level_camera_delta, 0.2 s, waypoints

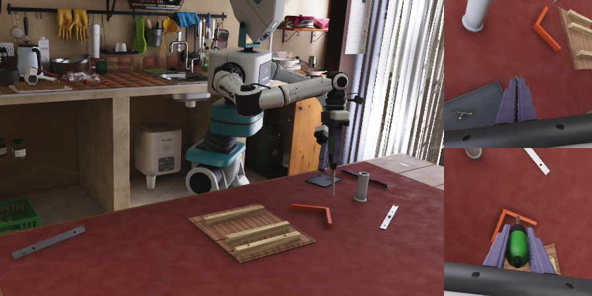R 406 487 1537, 7 99 -9, 13 -10 -99, 30. L 438 622 1826, -22 71 -67, -71 -59 -39, 2. Base. Camera 702, 2 29 96, 100 -5 0

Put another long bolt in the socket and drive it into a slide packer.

R515488535504492499470 L499498499487510494502 B500500500
